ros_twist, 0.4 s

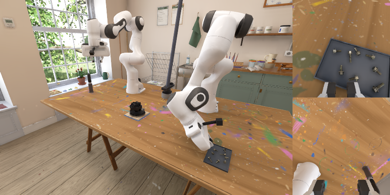R 432 -397 1111, 0 0 -100, 58 -82 0, 47. L 519 480 812, -20 67 -71, 96 29 0, 16. Camera 1137 532 1252, -77 -52 -37, -56 83 0

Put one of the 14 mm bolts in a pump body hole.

right_twist: {linear: {x: 0.000, y: 0.000, z: 0.000}, angular: {x: 0.00, y: 0.00, z: 0.00}}
right_gripper: {position: 0.047}
left_twist: {linear: {x: -0.011, y: 0.032, z: -0.046}, angular: {x: 0.00, y: 0.00, z: 0.03}}
left_gripper: {position: 0.016}
